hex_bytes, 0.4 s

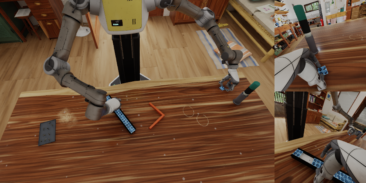R -173 795 422, -16 97 20, 78 -1 63, 24, tips 15 23 122, 17 79 123, 7 47 80, -11 44 71. L 608 861 604, -33 93 -15, -43 -1 90, 12, tips 16 -31 122, 18 -70 124, 7 -47 78, -11 -44 70. Base. Camera 869, -2 83 56, 100 2 0

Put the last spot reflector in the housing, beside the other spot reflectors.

800800800800800800C5A80080080080080080080080080080080080082C7FF792800800800FFF8097EE7FA80B8187F88017FF7D18007FF7DF800800800
